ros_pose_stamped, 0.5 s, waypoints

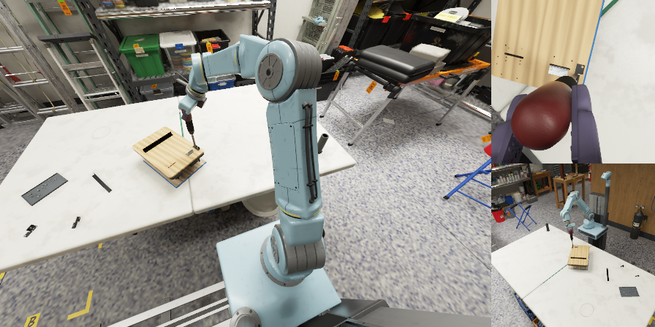R 631 180 287, 24 45 -86, 84 -54 -5, 34. Base. Camera 11 159 674, 59 -21 -78, -34 -94 0
pose: {position: {x: 0.6306, y: 0.1796, z: 0.2871}, orientation: {x: -0.850, y: -0.455, z: -0.220, w: 0.148}}
gripper: {position: 0.0341}
base: {forward: 0.0000, left: 0.0000, turn_left: 0.000}

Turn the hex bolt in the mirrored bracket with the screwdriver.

pose: {position: {x: 0.6298, y: 0.1801, z: 0.2913}, orientation: {x: -0.851, y: -0.456, z: -0.213, w: 0.149}}
gripper: {position: 0.0258}
